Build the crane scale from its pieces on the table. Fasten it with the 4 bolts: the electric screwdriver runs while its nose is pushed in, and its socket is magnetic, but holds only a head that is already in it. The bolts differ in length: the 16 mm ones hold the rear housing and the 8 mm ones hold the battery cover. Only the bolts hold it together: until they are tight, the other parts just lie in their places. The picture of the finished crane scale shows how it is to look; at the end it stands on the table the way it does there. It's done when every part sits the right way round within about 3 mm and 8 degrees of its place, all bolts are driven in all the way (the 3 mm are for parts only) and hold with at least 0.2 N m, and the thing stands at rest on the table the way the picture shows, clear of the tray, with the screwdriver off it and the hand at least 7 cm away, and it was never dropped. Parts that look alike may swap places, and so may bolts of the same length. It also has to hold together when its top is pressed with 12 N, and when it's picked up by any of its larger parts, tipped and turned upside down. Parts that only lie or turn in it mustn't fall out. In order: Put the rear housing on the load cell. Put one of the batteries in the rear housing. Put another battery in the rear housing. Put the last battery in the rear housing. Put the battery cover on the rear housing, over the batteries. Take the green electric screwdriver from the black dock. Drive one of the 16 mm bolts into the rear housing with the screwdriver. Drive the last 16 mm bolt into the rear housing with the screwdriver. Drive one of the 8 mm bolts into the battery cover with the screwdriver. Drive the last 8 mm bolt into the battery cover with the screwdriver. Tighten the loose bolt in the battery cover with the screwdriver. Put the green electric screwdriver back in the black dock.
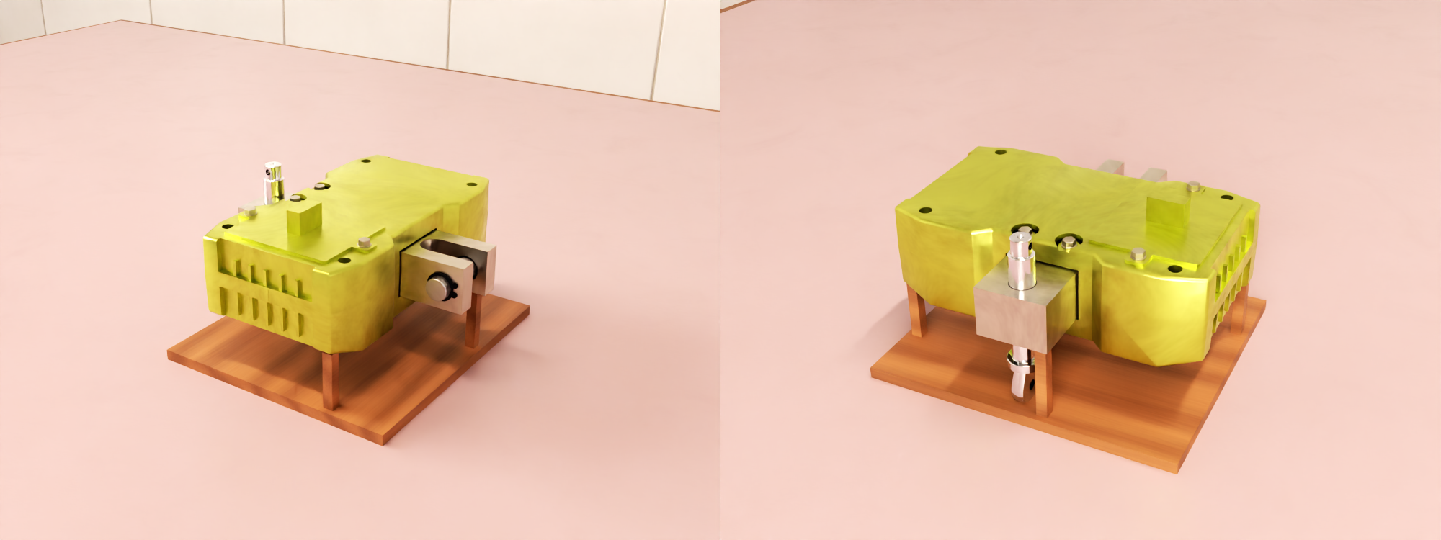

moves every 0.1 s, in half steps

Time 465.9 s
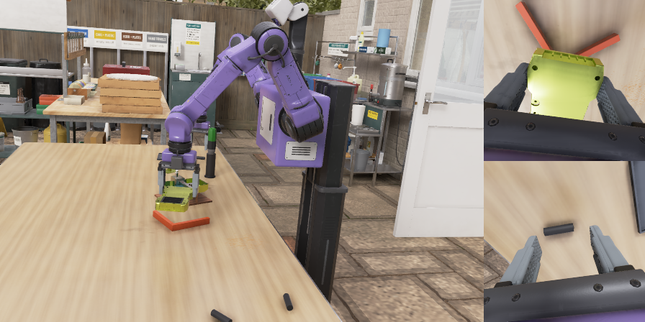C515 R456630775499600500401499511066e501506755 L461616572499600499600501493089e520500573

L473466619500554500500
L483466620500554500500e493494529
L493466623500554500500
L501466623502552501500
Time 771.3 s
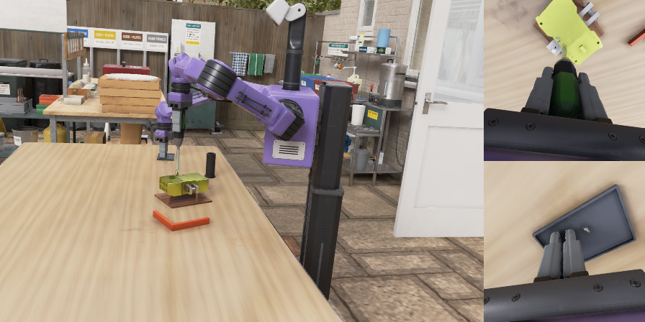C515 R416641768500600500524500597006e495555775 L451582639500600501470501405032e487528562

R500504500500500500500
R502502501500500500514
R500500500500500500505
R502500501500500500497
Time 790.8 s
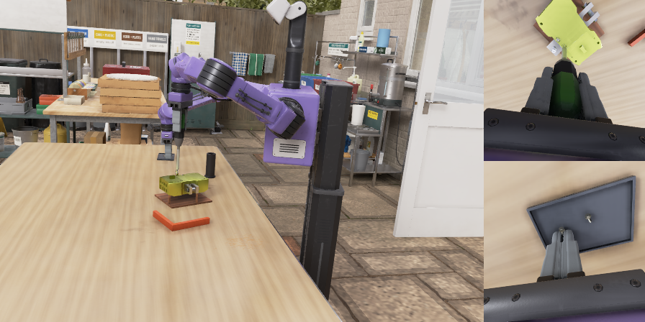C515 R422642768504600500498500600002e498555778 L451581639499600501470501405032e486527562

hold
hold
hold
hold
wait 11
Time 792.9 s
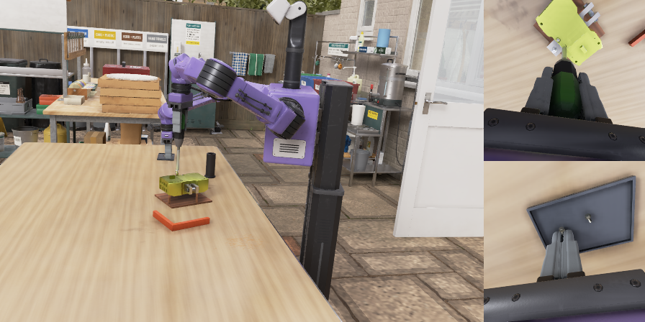C515 R422642768504600500498500600002e498555778 L451582639499600501470501405032e486527562

L500506500
L500506500
L500504500
L500504500
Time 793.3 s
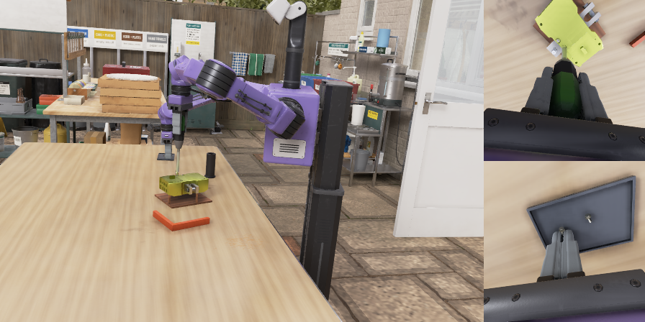C515 R422642768504600500498500600002e498555778 L451584639500600501470501405032e486528562

L500504500
L500506500
L500506500
L500504500
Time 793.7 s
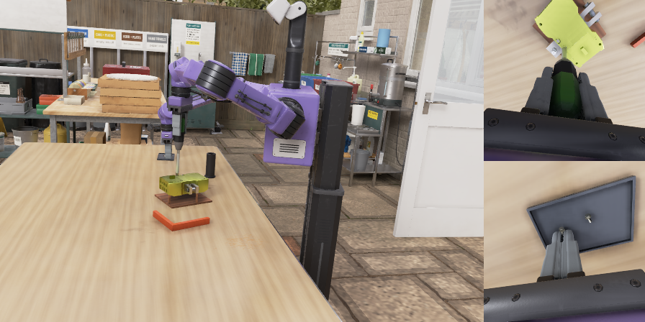C515 R422642768504600500498500600002e498555778 L451585639499600501470501405032e486529562

L500504500
L502504501
L502504501
L500504500
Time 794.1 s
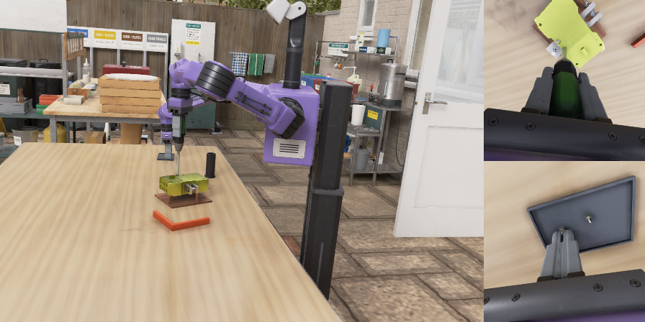C515 R422642768504600500498500600002e498555778 L451586639499600501470501405032e486529562

L500504500
hold
hold
hold
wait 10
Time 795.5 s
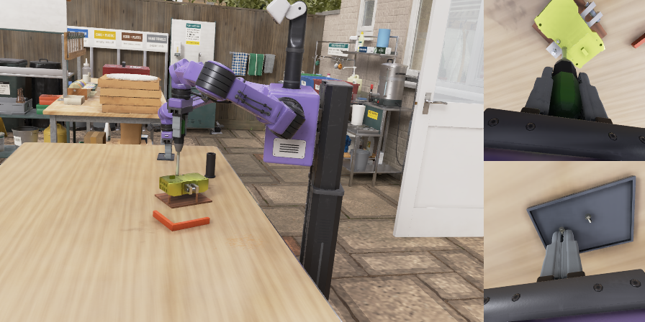C515 R422642768504600500498500600002e498555778 L451586639499600501470501405032e486529562

hold
hold
hold
hold
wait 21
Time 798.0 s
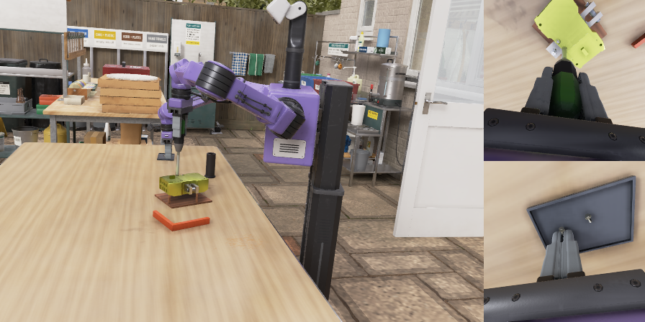C515 R422642768504600500498500600002e498555778 L451586639499600501470501405032e486529562

hold
hold
hold
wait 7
R500500500500502500504
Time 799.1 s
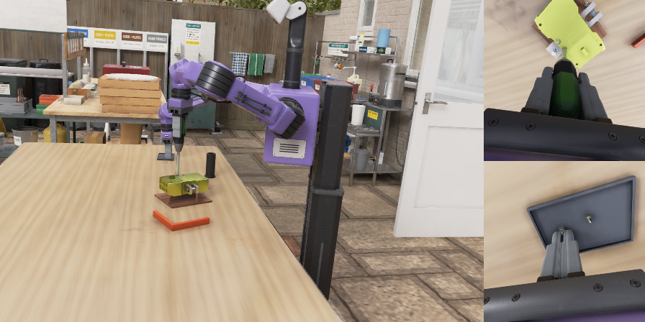C515 R422642768504600500498500600002e498555778 L451586639499600501470501405032e486529562

R501486498500506500500 L500504500
R499468496501516502500 L500506500
R500454485502534509500 L500508500
R502452473502556513500 L500508500
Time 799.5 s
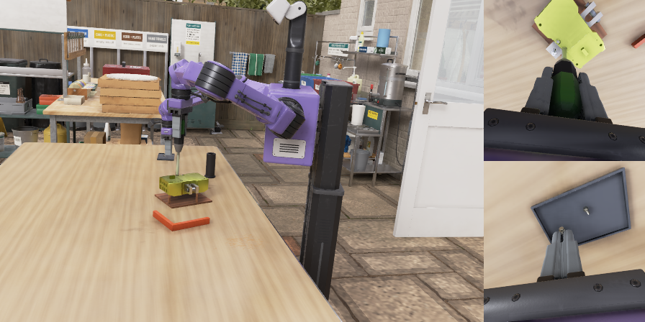C515 R422637766501600501512499599002e500552779 L451587639499600501470501405032e485529562

R505460464503570518500 L500508500
R504466459505576518500e520470510 L500508500
R506476458507576517500
R507480456510576516500 L500508500
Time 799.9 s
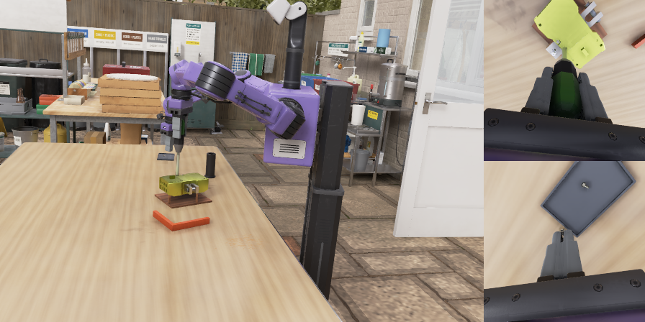C515 R424631760491599506556500583002e504546781 L451587639499600501470501405032e485529562

R509484457512576514500
R510484459515578513500e481462473
R510486461517578511500
R509488463518578510500 L500508500
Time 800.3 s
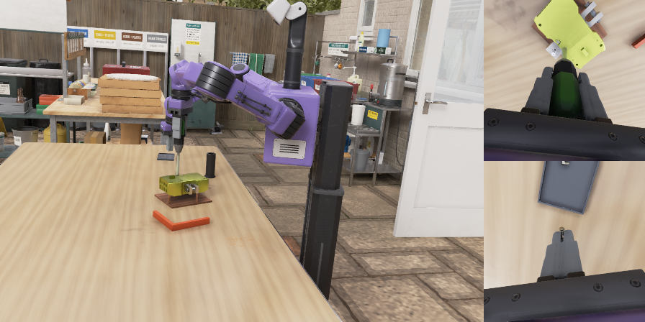C515 R426628753489597521588500548002e501540777 L451587639499600501470501405032e485529562

R509490463519576508500
R511490464519578506500e453466434
R515490465520578502500
R517492465519578499500 L500508500
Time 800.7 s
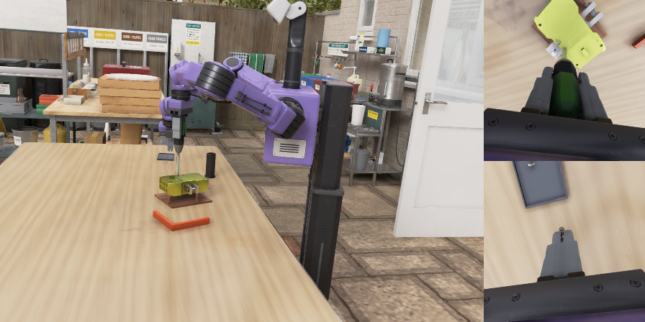C515 R429626746500594535600499501002e493533765 L451588639499600501470501405032e485529562

R517492463520576497500
R518492461518576495500e458494417
R518492460519576493500
R518492460517578491500 L501508498
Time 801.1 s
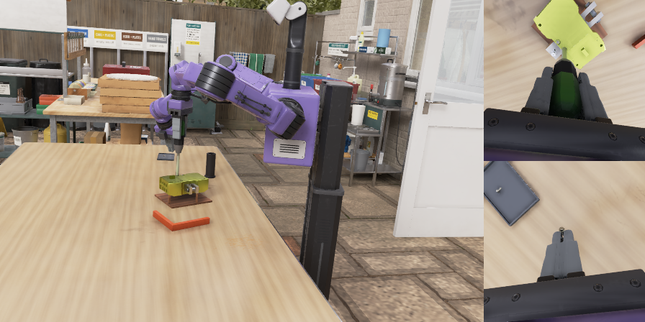C515 R433624739522589541589499454002e485531750 L451588639499600501470501405032e485529562

R517492457516578488500e465520429
R518492455515578486500
R518492455513576485500 L500508500
R518492455511576483500
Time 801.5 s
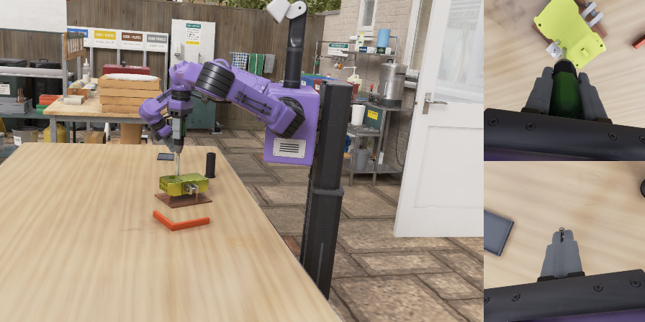C515 R437622730547582532557499418002e479535737 L451588639499600501470501405032e485529562

R518490453510576482500 L500508500
R517490451508576481500 L500508500
R515492448504576480500
R515492448502578480500e492538506
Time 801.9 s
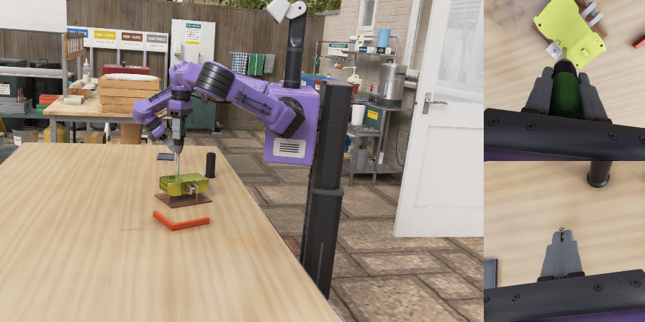C515 R440620721566574508513499401002e476541732 L451588639499600501470501405032e485529562

R514492446500578479500 L500508500
R512490447497578480500
R508490444494578479500 L500508500
R506490443491578481500
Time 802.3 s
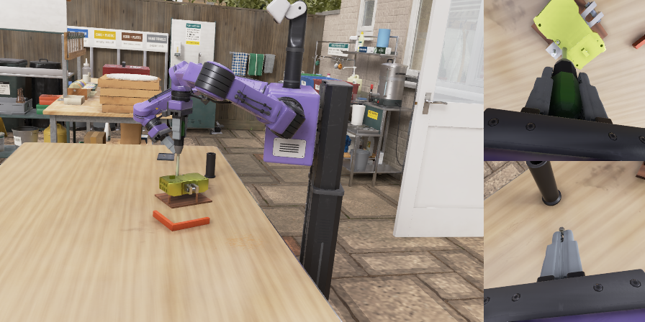C515 R442618710571565473465500406002e476545735 L451588639499600501470501405032e485529562

R505490441489578482500 L501508498
R501490442488578484500
R499490441486578485500 L500508500
R498490445485578487500 L500508500
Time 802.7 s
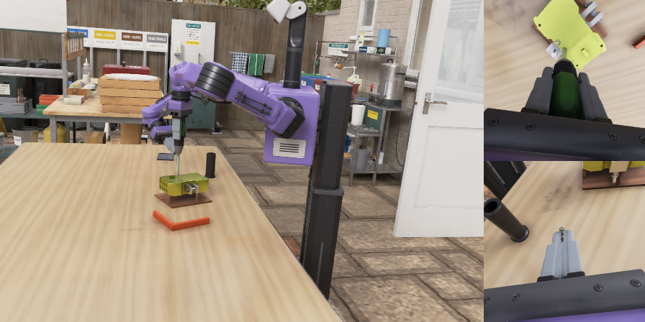C515 R441616699555555438426500433002e479541744 L451589639499600501470501405032e485529562

R495492453486566490500
R494494463487554494500
R495496469489544497500
R494496471490540497500
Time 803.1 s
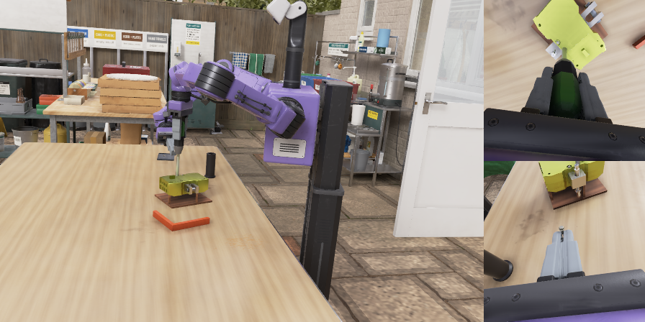C515 R440615692533548419407499462002e484535752 L451589639499600501470501405032e485529562

R494494471490538497500
R494496471490538497500
R494496471490538497500
R493496473490538499500
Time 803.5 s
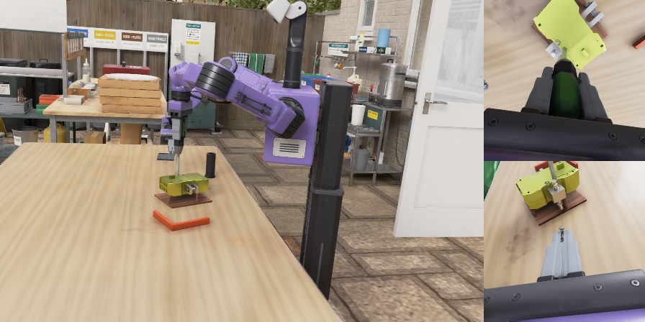C515 R439614687513542410401500485002e487533757 L451589639499600501471501404032e485529562

R492496472490538499500
R490498472489540501500
R490498470489538501500
R490498472491538502500
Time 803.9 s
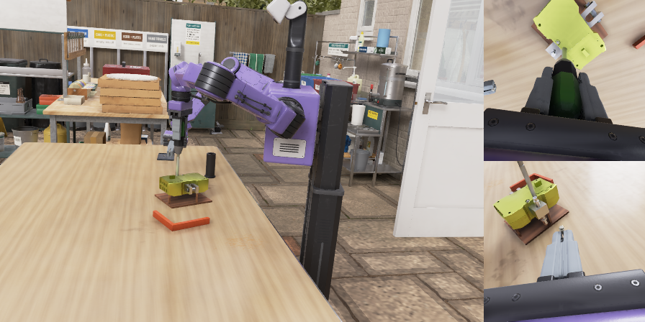C515 R437614682491536407400499509002e491533763 L451589639499600501470501405032e485529562

R491500474492534500500
R490500476494532500500
R490500478493530502500
R490500478493528502500
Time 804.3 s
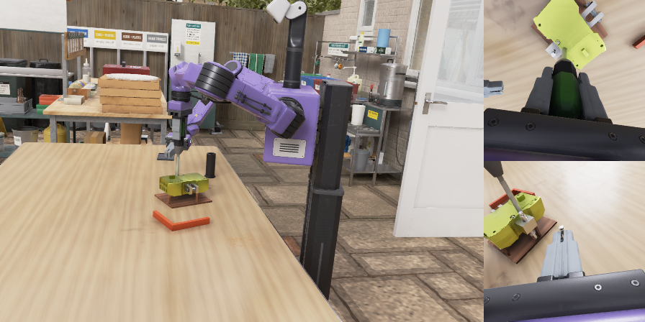C515 R435614678472532409404499529002e494537769 L451589639499600501470501405032e485529562

R488502478493524502500
R486504477495520503500
R491506483498512501500
hold
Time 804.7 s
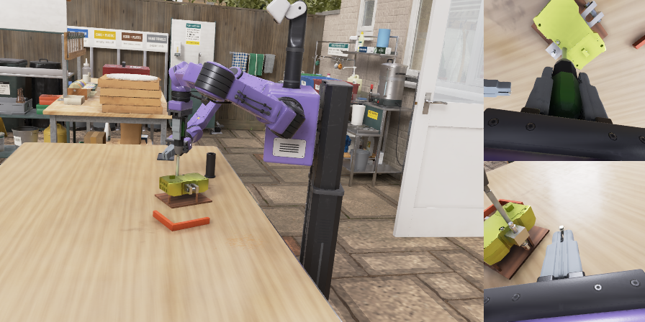C515 R433614674462529412408500539002e495544773 L451589639499600501470501405032e485529562

hold
hold
hold
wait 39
L500500500
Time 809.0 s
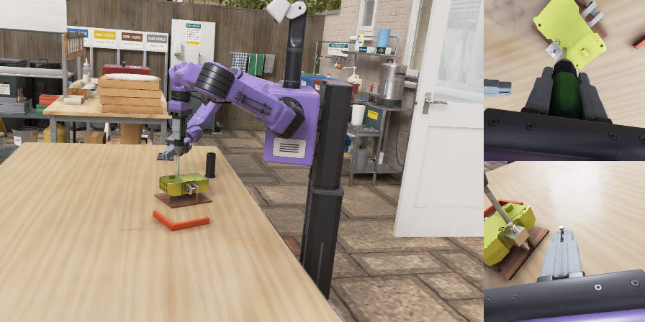C515 R433614674462529412408500539002e495544773 L451589639499600501470501405032e485529562

L500482500e502500501
L499462504
L494440515
L482426532
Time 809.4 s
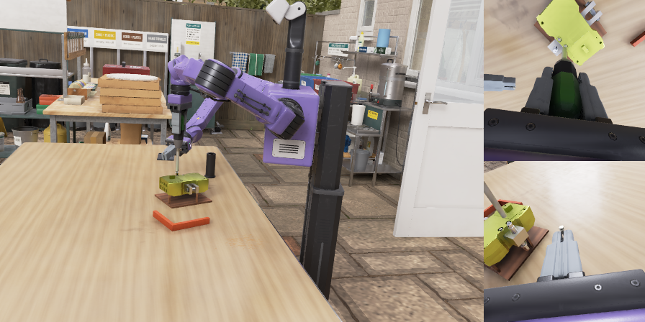C515 R432615674462529412408500539002e495545773 L450582641500600501470501405032e486528563

R502498501 L469428555e482464561
L455438574
L448450585500500500500
L446460590
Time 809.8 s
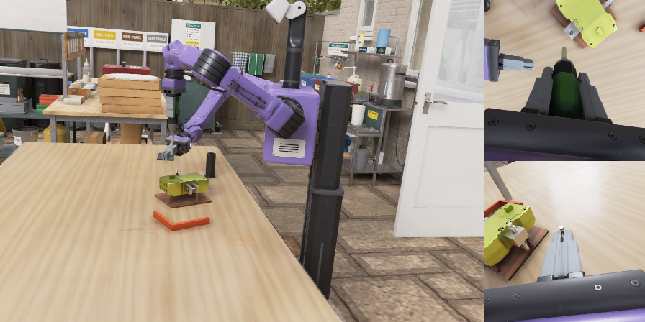C515 R432614674462529412408500539002e495544773 L442571654501600501470501405032e482521577

L446470590e474496603
L450484583
L455502572
L465518554
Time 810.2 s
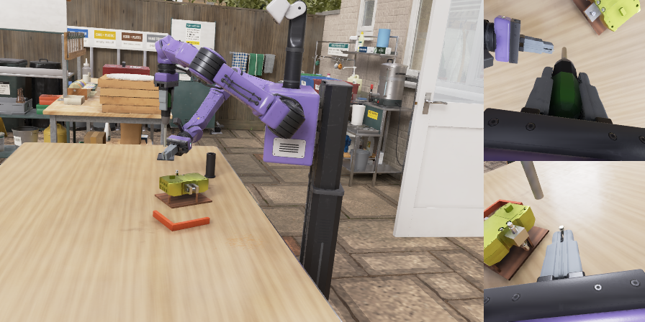C515 R433614674462529412408500539002e495544773 L433569668501600501470501405032e477521595

L480528534
L490526514
L497516503
hold
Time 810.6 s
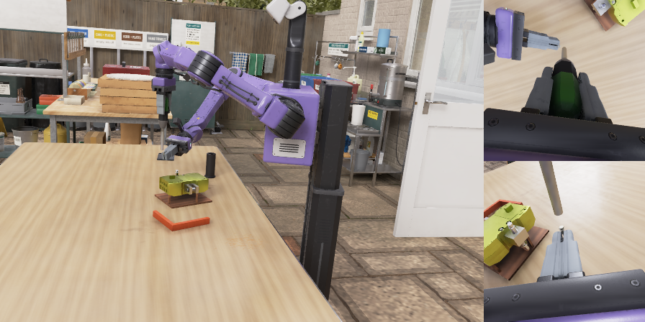C515 R433614674462529412408500539002e495544773 L431573671500600501470501405032e476524600

hold
hold
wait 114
L502496501
L504498507
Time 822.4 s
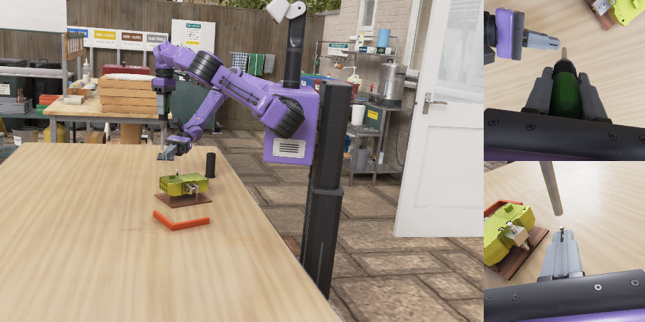C515 R433614674462529412408500539002e495544773 L431573672500600501470501405032e476524600

L507498512e498506508
L508502515
L507506512
L504510507
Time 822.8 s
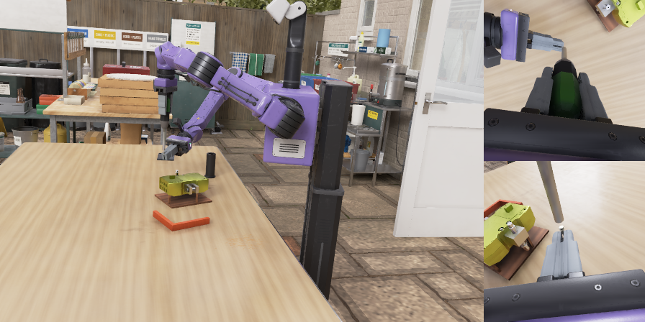C515 R433614674462529412408500539002e495544773 L432574674500600501470501405032e475525601

L503512503
L502510501
L502508501
hold
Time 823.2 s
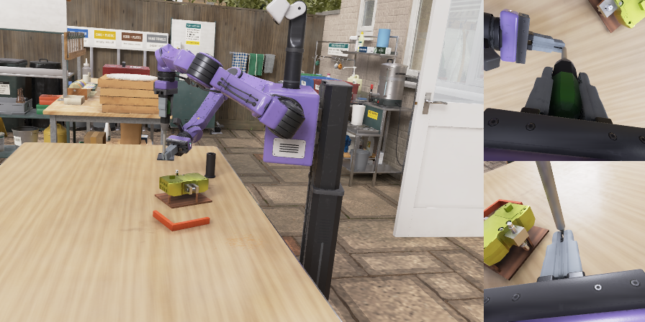C515 R433615674462529412408500539002e495544773 L433576674500600501470501405032e475525601

hold
L501500498
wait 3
L502500499500504500500
L502500499500522500500
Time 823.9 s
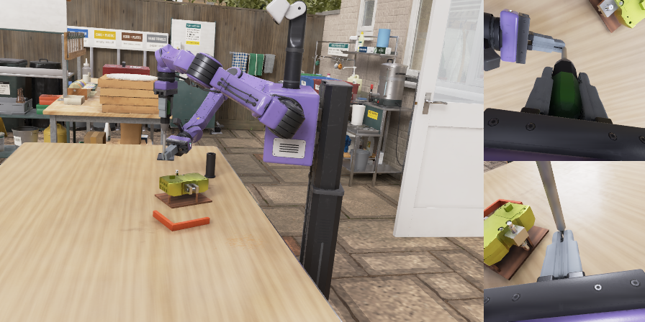C515 R433615674462530412408500539002e495544773 L433576674500600501470501405032e475525601

L502500499500542500500
L501498498500558500500e490522497
L501500498500562500500
L501500498498562499500
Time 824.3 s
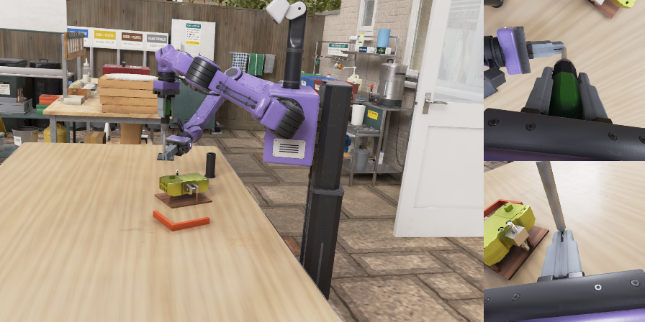C515 R433615674462529412408500539001e495544773 L433576674500600502442501419032e473529600

R500498500498500501504 L501500498498562499500e490524499
L501500498498562499500
L500500500500562500500
L500500500500562500500
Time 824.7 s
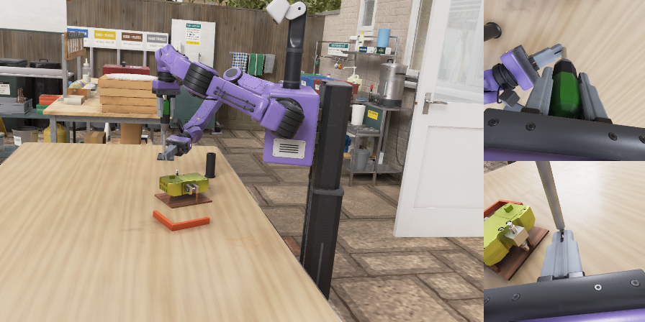C515 R432615674462529412408500539002e495545773 L433576675500600501415501447032e472532600

L500500500501562498500e490526499
L500500500501562498500
L500500500501554498500
L502502501500518500500
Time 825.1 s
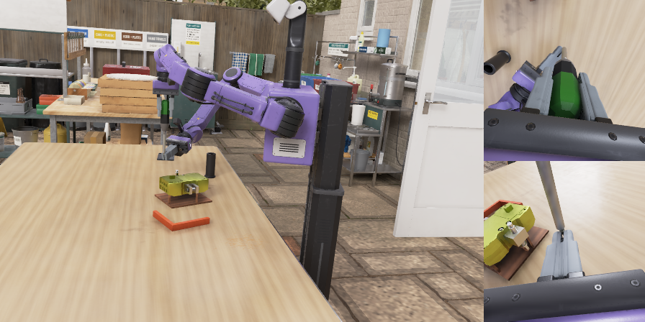C515 R432615674462529412408500539002e495545773 L433576675501600501402501483032e470536600

L502500501500476500500
R502496501 L504500501500446500500e507486498
L502500499500438500500
L501502498500456500500
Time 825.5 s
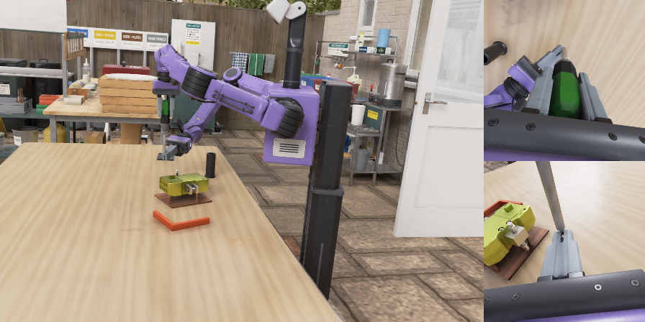C515 R433615674462529412408500539002e495545773 L433576675501600501408501461032e471534600

L501500498500478500500
hold
hold
hold
hold
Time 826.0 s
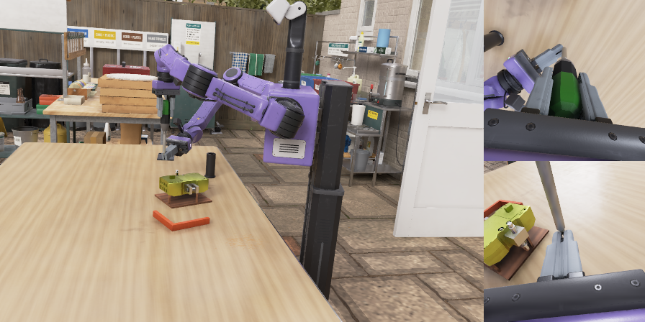C515 R433615674462529412408500539002e495545773 L433576675501600502412501452032e472533600

L500502500498498499500
L500500500498484499500
L500500500498470499500
L501500498499458502500e504488499
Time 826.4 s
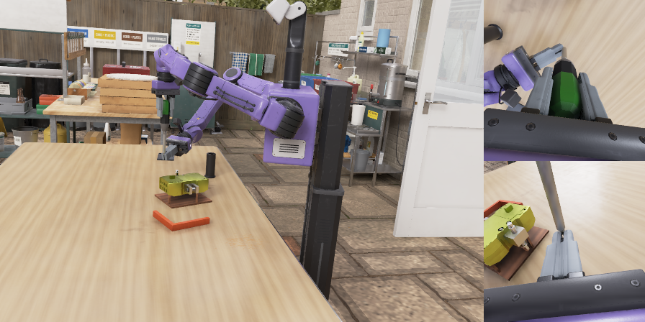C515 R432615674462529412408500539002e495545773 L433576675501600501418502442032e472532600

L502500499499454502500
L502500499500452500500
L502500499498452499500
L502500501498454499500
